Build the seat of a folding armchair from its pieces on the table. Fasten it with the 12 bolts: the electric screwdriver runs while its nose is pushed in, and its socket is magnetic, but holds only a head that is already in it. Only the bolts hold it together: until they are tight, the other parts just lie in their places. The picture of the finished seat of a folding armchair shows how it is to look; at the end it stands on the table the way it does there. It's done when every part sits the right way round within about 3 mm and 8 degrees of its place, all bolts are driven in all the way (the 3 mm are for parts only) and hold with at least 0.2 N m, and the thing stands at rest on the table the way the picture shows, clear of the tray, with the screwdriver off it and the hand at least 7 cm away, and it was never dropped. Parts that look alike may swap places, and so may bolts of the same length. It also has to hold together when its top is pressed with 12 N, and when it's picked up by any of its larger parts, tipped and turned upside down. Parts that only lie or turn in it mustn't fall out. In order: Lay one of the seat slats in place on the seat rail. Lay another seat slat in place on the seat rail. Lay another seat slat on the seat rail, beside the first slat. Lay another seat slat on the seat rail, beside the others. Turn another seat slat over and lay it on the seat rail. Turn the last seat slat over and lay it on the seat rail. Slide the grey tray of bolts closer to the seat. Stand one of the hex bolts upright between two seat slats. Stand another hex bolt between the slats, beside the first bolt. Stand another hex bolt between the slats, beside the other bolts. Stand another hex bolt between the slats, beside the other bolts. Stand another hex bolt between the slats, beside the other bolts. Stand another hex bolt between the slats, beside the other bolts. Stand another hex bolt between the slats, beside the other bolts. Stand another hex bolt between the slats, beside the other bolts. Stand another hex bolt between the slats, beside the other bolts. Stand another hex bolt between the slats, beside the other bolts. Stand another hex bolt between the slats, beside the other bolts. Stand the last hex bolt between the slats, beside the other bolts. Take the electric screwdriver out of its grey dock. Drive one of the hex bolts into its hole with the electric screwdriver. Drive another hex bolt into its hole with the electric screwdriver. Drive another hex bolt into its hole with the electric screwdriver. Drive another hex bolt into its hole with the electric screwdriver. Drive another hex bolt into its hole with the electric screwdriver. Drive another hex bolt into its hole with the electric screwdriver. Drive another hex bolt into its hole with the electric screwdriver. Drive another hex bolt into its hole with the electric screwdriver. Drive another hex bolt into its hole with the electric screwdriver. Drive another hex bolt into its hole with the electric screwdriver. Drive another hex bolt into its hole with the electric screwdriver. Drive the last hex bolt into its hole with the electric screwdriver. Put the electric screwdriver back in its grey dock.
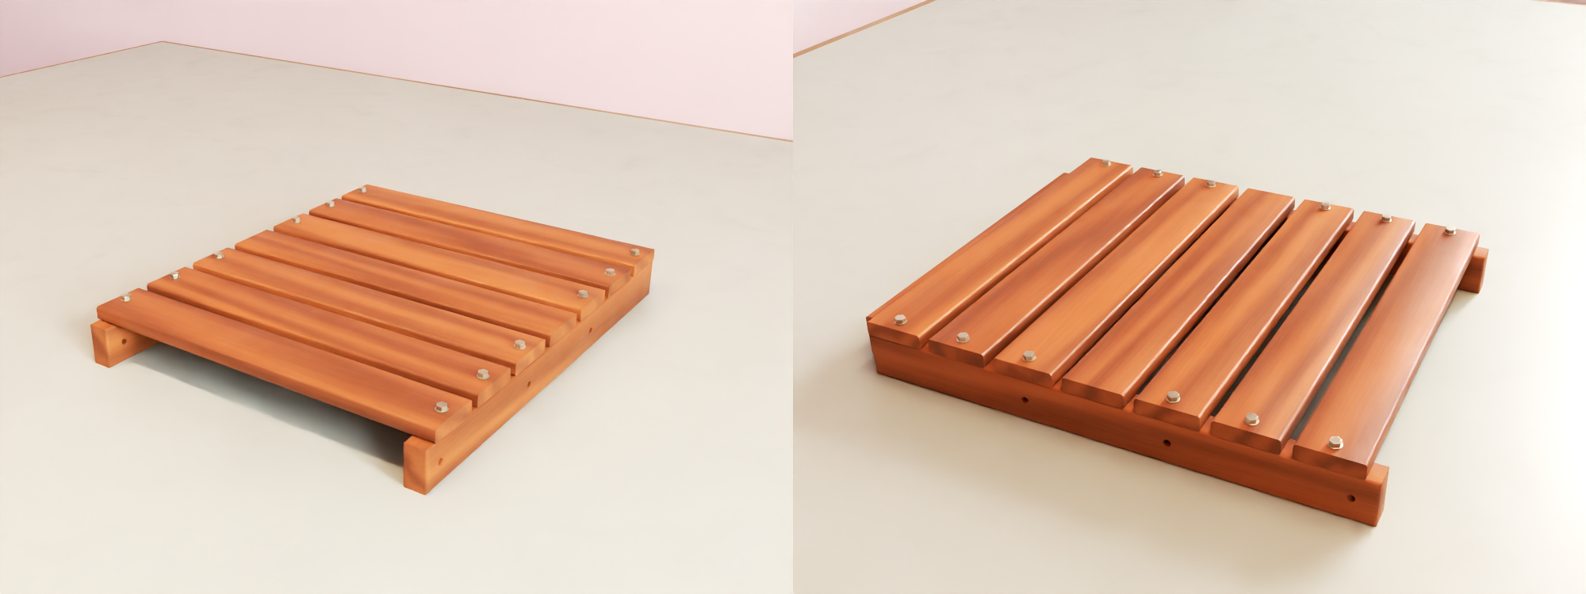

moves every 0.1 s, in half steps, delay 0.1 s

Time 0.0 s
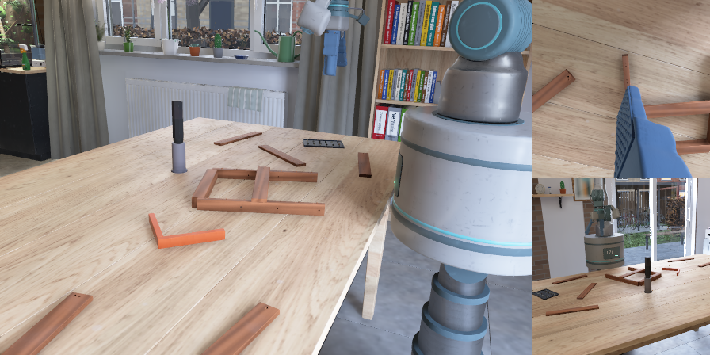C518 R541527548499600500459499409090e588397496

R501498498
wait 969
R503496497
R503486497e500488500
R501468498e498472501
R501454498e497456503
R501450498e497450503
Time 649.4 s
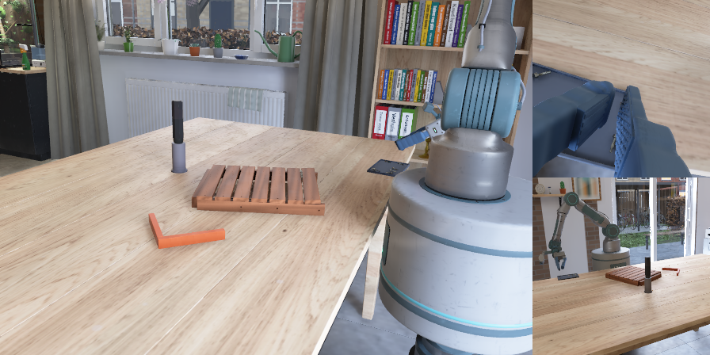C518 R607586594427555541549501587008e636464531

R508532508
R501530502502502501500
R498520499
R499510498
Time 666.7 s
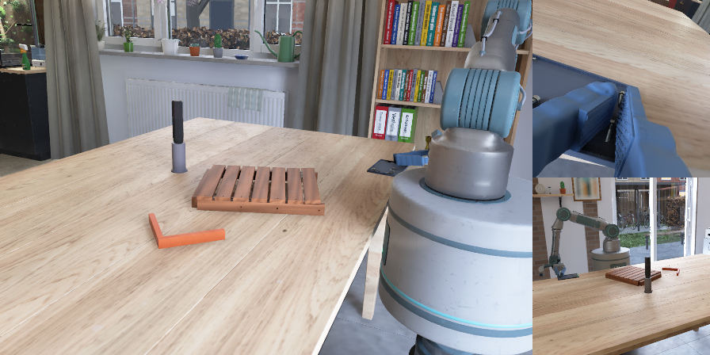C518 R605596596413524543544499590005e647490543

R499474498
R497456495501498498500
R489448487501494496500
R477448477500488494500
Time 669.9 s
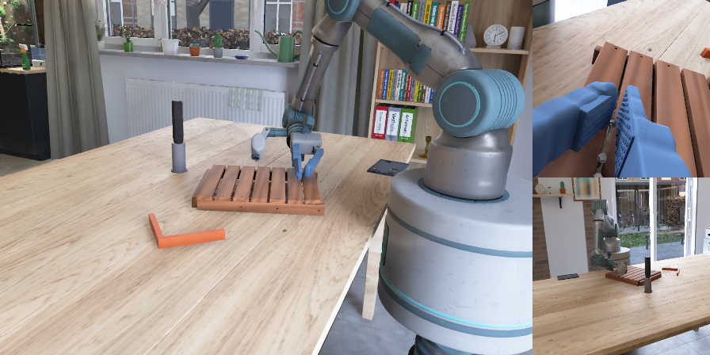C518 R524586516501538408400500499005e551480535

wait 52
R501500498
R501504498
R501506498
R501504498
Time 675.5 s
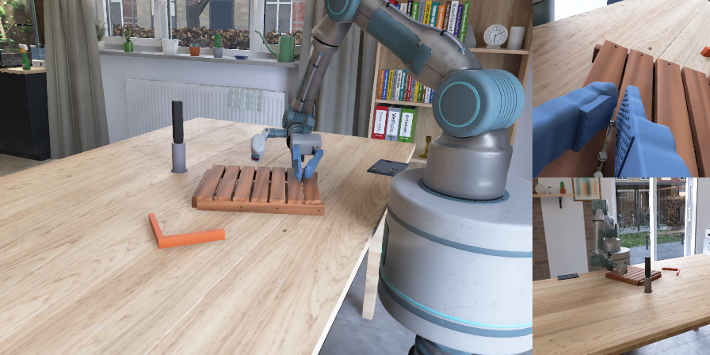C518 R524587516501538408400500499005e551481536

R501502498
hold
R501498498499500502503
hold
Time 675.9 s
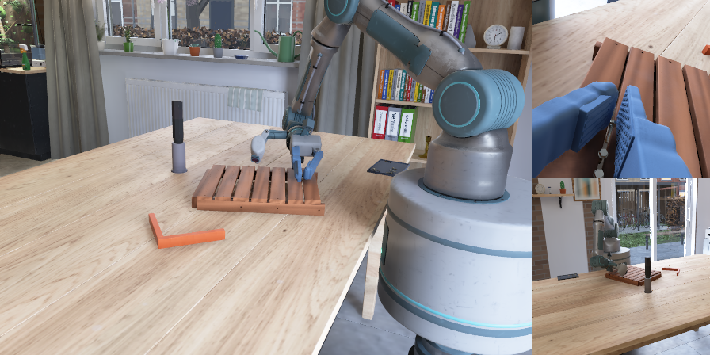C518 R524588516501538407400499499005e551481536

R501496496500500500500
R501492496
R501490496
R502488499
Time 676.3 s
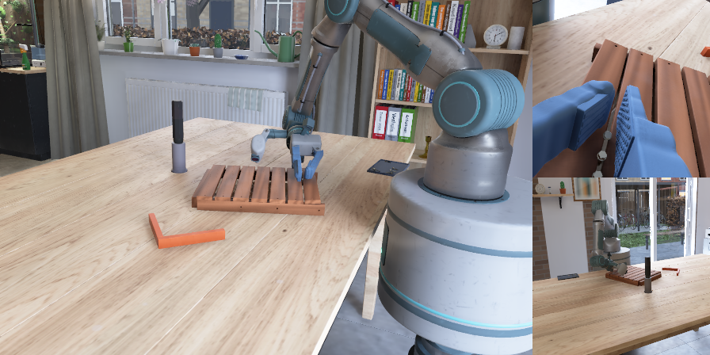C518 R524587516501538407400499499008e551481536

R501488498500500500514
R501492498
hold
hold
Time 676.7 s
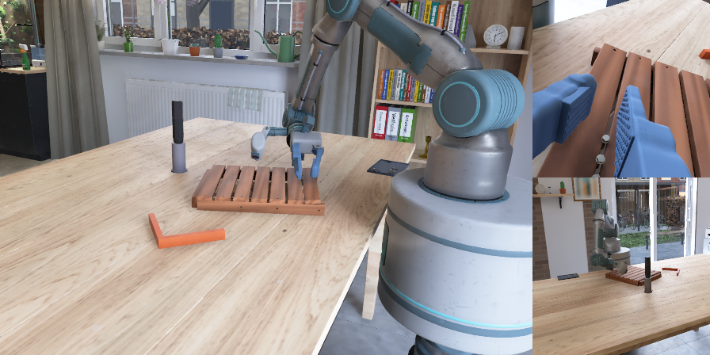C518 R524585516501538407400500499022e551480535

hold
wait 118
R501494498
R501488498
R505482504502504501500
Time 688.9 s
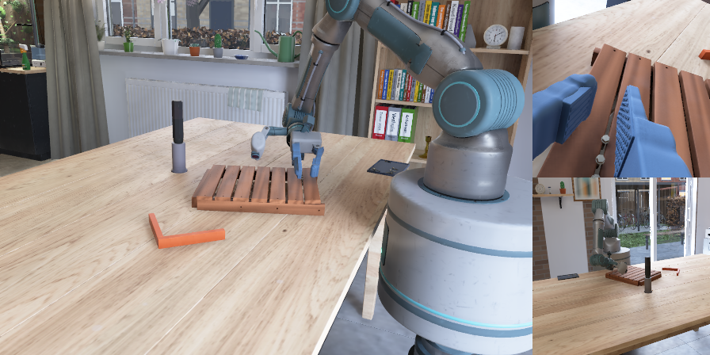C518 R524584516501538407400499499022e551479535

R511476511504510499490
R522474525507520498500
R532476536509530498500
R544484551511540499500
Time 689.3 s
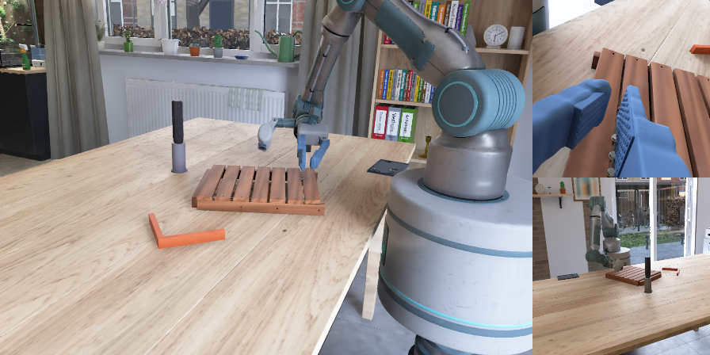C518 R528580522488542410401500514012e560472536

R556496567511550497500
R562502575511556497500
R563504573511558497500
R562504569509556498500
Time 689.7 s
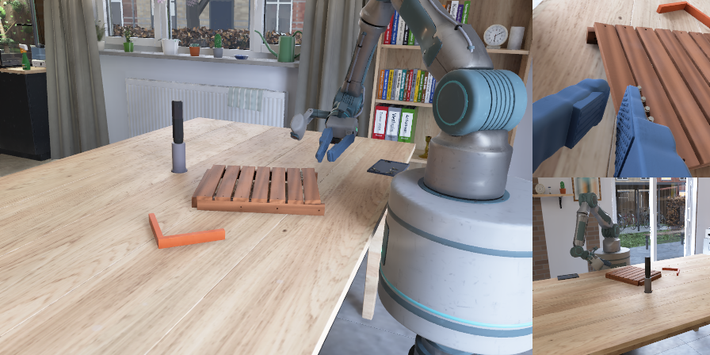C518 R541580538455549426415500552012e582466539

R562502569508556500500
R565502574505558504500
R569502581503560505500
R570502584502560507500
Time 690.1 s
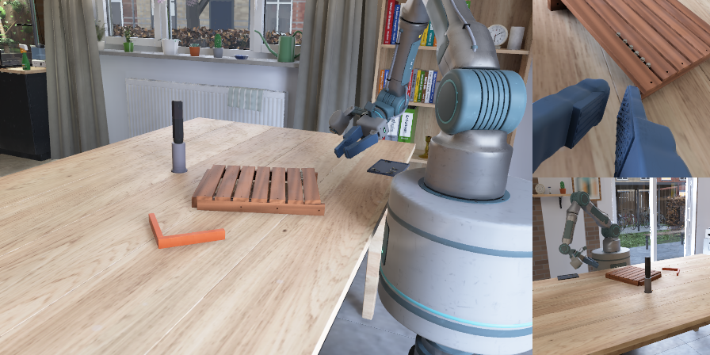C518 R555581555426550454445496584012e602465540

R568498583502558509500
R567498581499558510500
R569500581496558513500
R571498580497558518500
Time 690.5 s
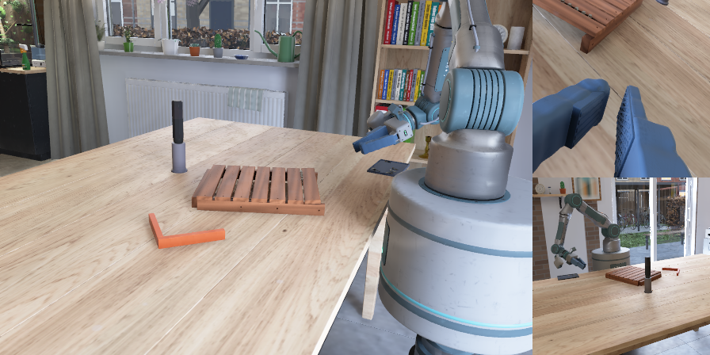C518 R571581573410543490487495599012e620468540

R570496577497556518500
R567496574497554520500
R565498572496552522500
R560506568498546522500
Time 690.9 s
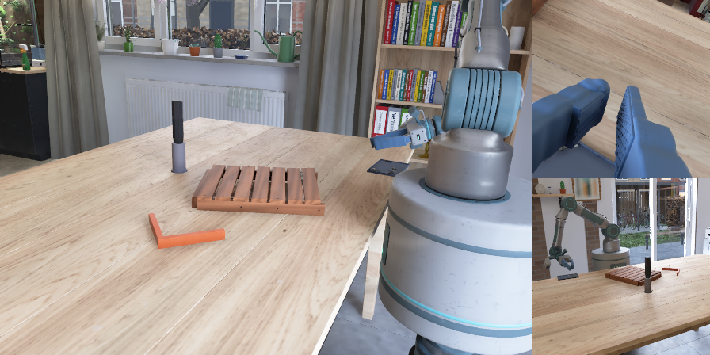C518 R587581590408530527528499596012e633474541

R552514560499540520500
R539524546500530516500
R525530530499520512500
R512532516500512506500
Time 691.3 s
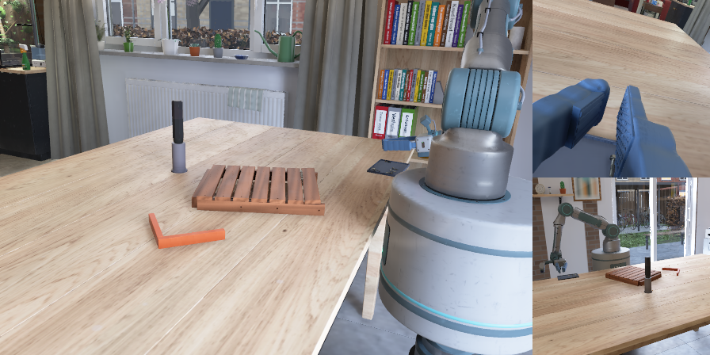C518 R596587601414519547549505587012e640484544

R502530507
R498524501
R498516499
R499506498
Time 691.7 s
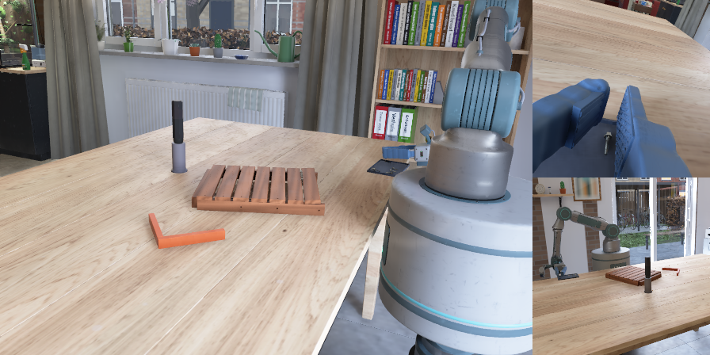C518 R597592602415518549550505586012e641489546

hold
hold
R501498498
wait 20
R500498500500500500503
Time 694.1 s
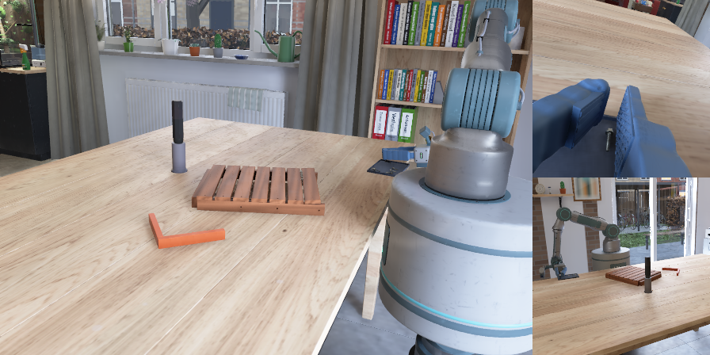C518 R597593602415518549551505586012e641490546

R498500499500496500503
R497502497500488500496
R499502498500488500500
R500502500
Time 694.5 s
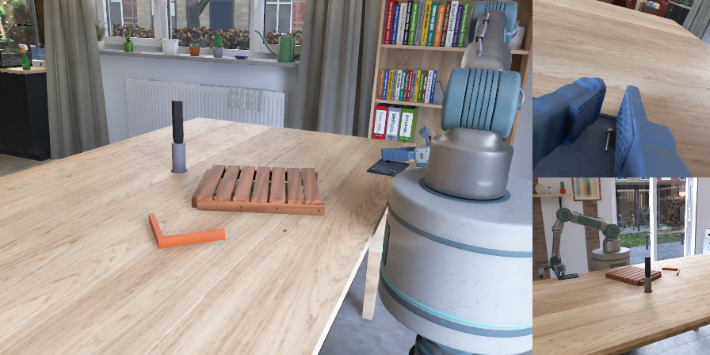C518 R596593602412518544545506589007e641491547

R498504499
R498504499
R500504500
R500506500
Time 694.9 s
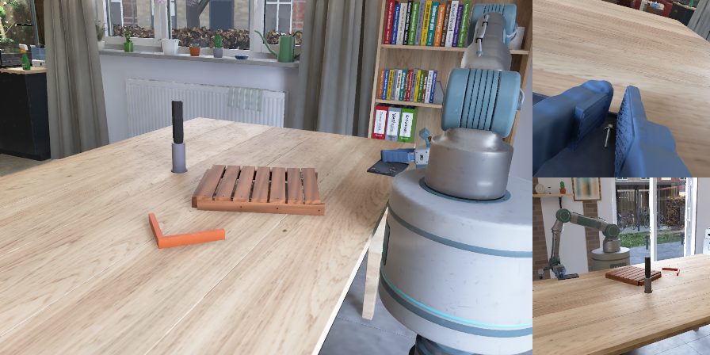C518 R596595602412518543545506589009e641493548

R501506498
R501496498
hold
hold
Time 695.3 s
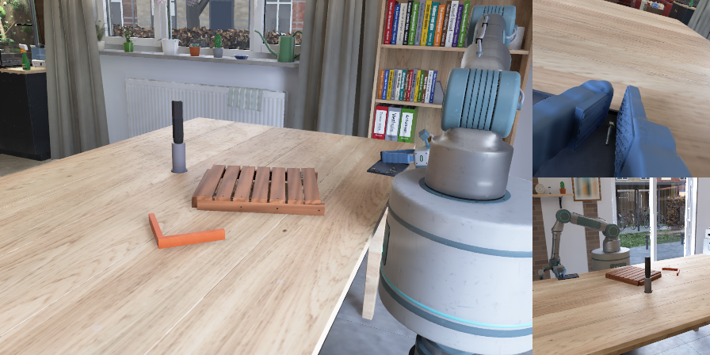C518 R596595602412518543545506589009e641493548

R501498498
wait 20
R501496498
R501498496
R501502496
R501506498
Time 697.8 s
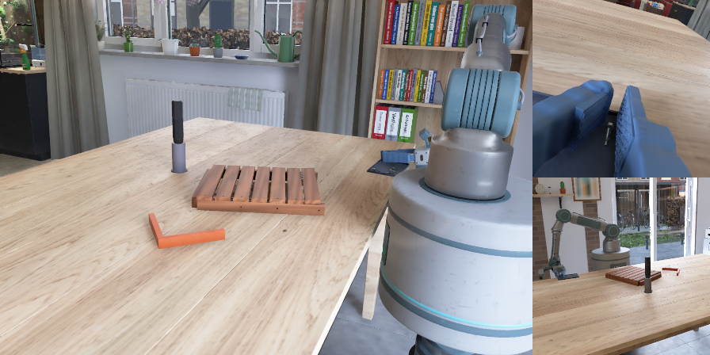C518 R596595602412518543545505589009e641493548

R501504498
R501498498
hold
hold
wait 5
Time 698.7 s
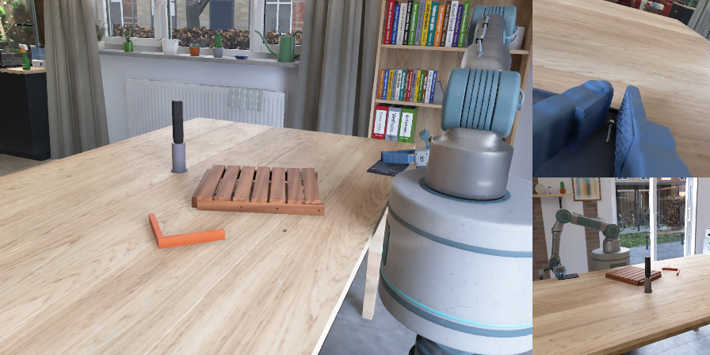C518 R596596602412518543545505589009e641493548

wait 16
R501498498500500500503
R500500500500500500503
R500502500500500500503
R500502500500500500496
hold
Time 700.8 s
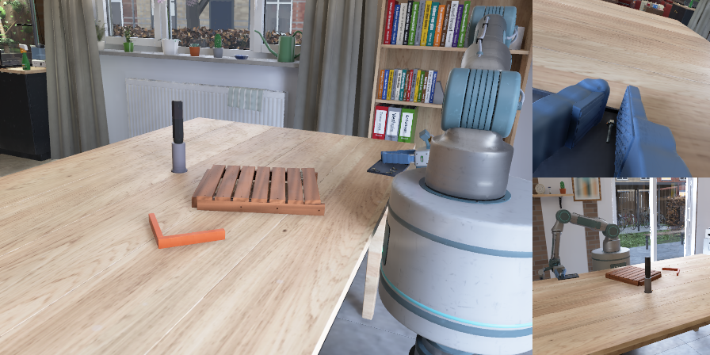C518 R596596602412518543545506589005e641494548

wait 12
R500500500
R500498500
R501496498
R501492498
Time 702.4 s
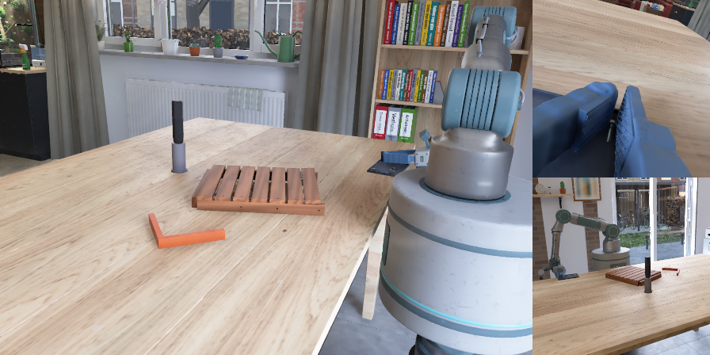C518 R596596602412518543545506589005e641494548

R501488498
R501486498
R501486498
R501488498
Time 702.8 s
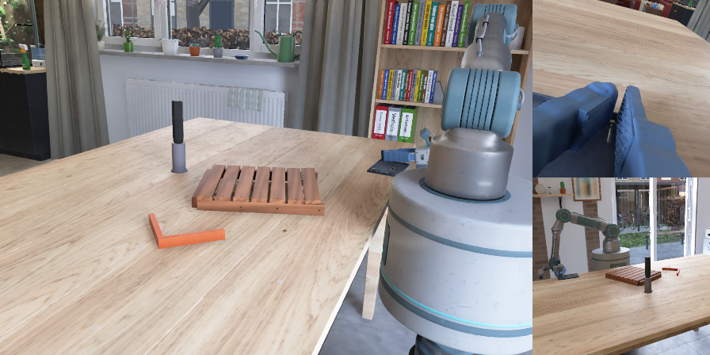C518 R596594602412518543545506589005e641492547

hold
hold
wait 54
R500496500
R500490500
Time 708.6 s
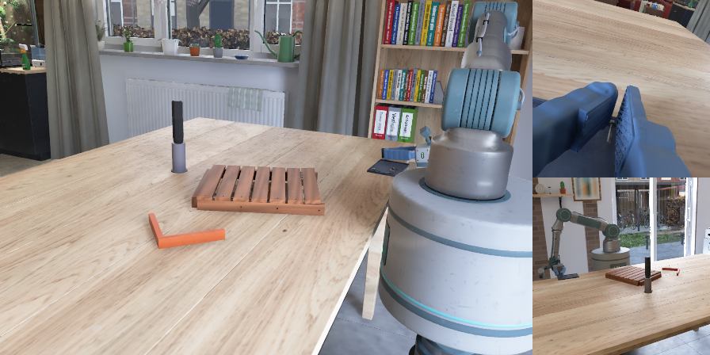C518 R596593602412518543545506589005e641491547

R499478498
R498464493
R494454490501496498500
R486450484502490494500
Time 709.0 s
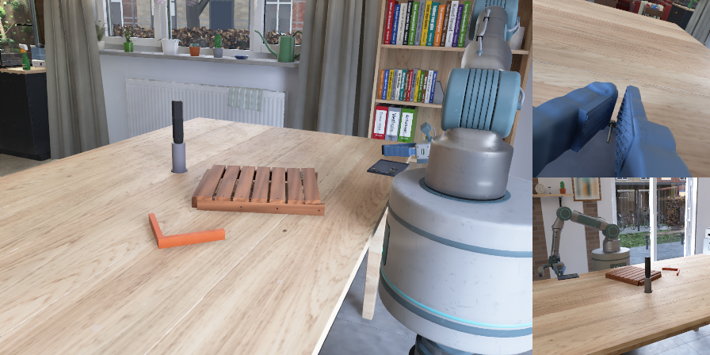C518 R596588601412518543545506589005e640485544

R473454472503482490500
R457464453504472487500
R445476437502462484500
R436490424503456482500
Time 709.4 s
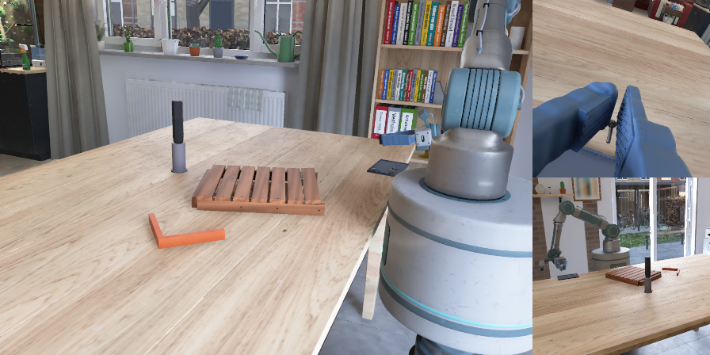C518 R589579594408525529530501595005e633474541

R433500417505450481500
R429502410505446481500
R430500408505444481500
R433500411504444485500
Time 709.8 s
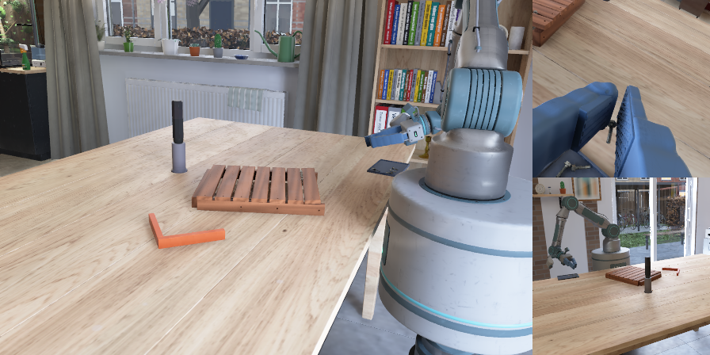C518 R573579576408538495493496600005e621468540

R436502414503444488500
R435500414501444490500
R434498409501442490500
R437500412500442492500
